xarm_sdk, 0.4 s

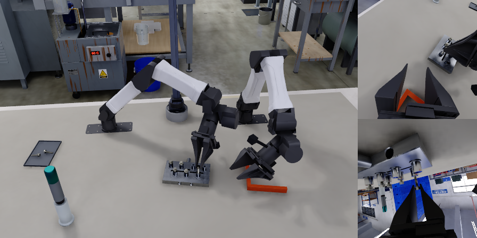R 398 48 65, 77 -39 -51, 46 89 1, 14. L 467 160 90, 21 -74 -64, -96 -27 -1, 45. Camera 1211 -80 847, -81 6 -58, 8 100 -1
right.set_servo_cartesian([398.0, 47.5, 64.9, 178.6, 59.3, 151.3])
right.set_gripper_position(154)
left.set_servo_cartesian([466.6, 160.3, 90.4, -179.0, -50.0, -75.3])
left.set_gripper_position(516)

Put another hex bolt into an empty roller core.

right.set_servo_cartesian([398.3, 48.0, 56.5, 178.3, 59.3, 151.1])
right.set_gripper_position(118)
left.set_servo_cartesian([466.6, 160.3, 90.4, -179.0, -50.0, -75.4])
